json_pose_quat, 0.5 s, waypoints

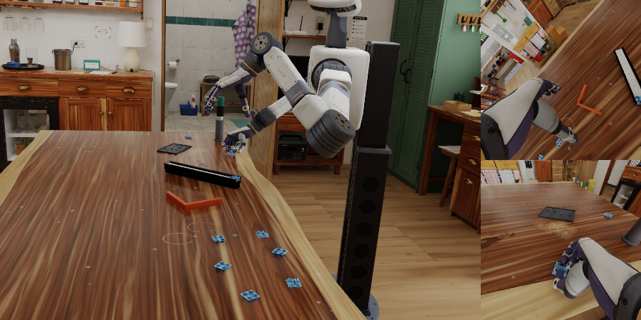R 427 -287 4, 20 51 -84, 93 -36 0, 5, tips 17 32 106, 18 61 108, 6 43 74, -10 40 66, -21 39 60. L 381 356 306, 0 0 -100, -100 0 0, 96, tips 15 12 123, 21 -106 124, 4 -106 125, -13 -107 122, -28 -104 102. Base. Camera 229 1787 574, 7 -96 -28, -99 -9 5
{"right": {"position": [0.427, -0.287, 0.004], "rotation": [0.163, -0.790, -0.542, -0.236], "gripper": 0.005, "thumb": [0.017, 0.032, 0.106], "index": [0.018, 0.061, 0.108], "middle": [0.006, 0.043, 0.074], "ring": [-0.010, 0.040, 0.066], "little": [-0.021, 0.039, 0.060]}, "left": {"position": [0.381, 0.356, 0.306], "rotation": [0.000, -0.708, 0.706, 0.001], "gripper": 0.096, "thumb": [0.015, 0.012, 0.123], "index": [0.021, -0.106, 0.124], "middle": [0.004, -0.106, 0.125], "ring": [-0.013, -0.107, 0.122], "little": [-0.028, -0.104, 0.102]}, "base": [0.000, 0.000, 0.000]}

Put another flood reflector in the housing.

{"right": {"position": [0.426, -0.287, 0.001], "thumb": [0.017, 0.033, 0.106], "ring": [-0.010, 0.040, 0.067]}}
